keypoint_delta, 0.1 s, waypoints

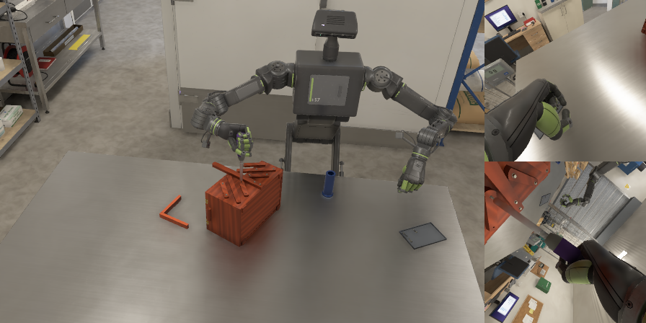R 31 961 1328, 36 12 -93, 93 9 37, 0, tips 35 63 103, 20 37 69, 6 36 68, -9 33 64, -22 38 55. L 612 1188 1419, -28 96 7, 24 0 97, 0, tips 18 -36 106, 18 -59 108, 6 -43 74, -10 -40 65, -22 -40 59. Base. Camera 2090, 1 60 80, 100 -1 0

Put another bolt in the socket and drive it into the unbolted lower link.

R500499500500501501500501501t499502498i502508489m500508490r500511489l500500500 L500500500501500505499500497t500500500i500500500m500499499r500500500l500500500 B500500500
